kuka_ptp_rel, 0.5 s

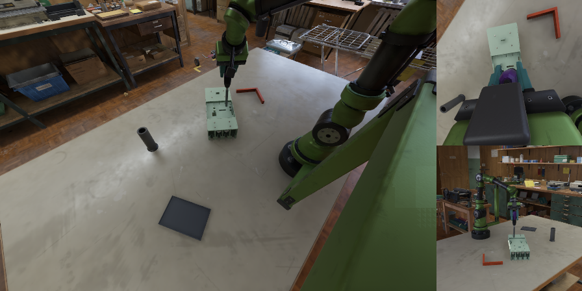R joints -6 0 12 112 -47 64 54, 394 37 248, 39 -30 -87, -62 -78 -1, 31. Camera 31 449 536, 41 -41 -81, -71 -71 0

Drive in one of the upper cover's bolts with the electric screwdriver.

PTP_REL {A1 -4.31, A2 -9.55, A3 3.91, A4 8.17, A5 2.92, A6 0.23, A7 -1.18}
GRIP(0.0)
